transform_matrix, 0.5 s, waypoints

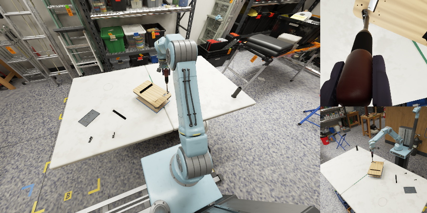R 656 -105 297, -4 -8 -100, 45 89 -9, 34. Base. Camera 11 159 773, 59 -21 -78, -34 -94 0
matrix: -0.894 0.446 -0.042 0.656 0.448 0.891 -0.080 -0.105 0.002 -0.090 -0.996 0.297; gripper: 0.034
base: 0.000 0.000 0.000

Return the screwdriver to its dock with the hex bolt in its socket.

matrix: -0.894 0.446 -0.042 0.656 0.448 0.891 -0.081 -0.105 0.002 -0.092 -0.996 0.298; gripper: 0.025
